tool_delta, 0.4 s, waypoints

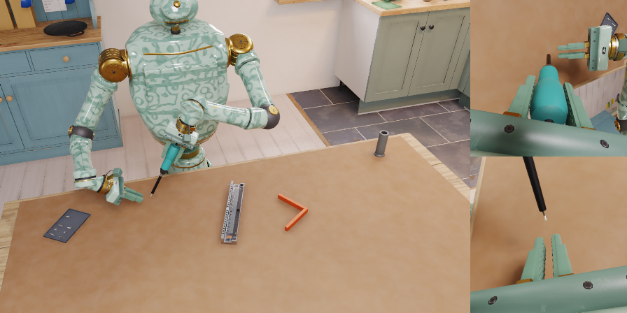R -370 1040 1155, 76 62 20, 25 0 -97, 11. L -242 880 1189, -47 88 -13, -88 -45 12, 37. Base. Camera 1108, -1 60 80, 100 1 0

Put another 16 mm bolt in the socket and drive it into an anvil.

R454506434497471521504 L521425450522492500490
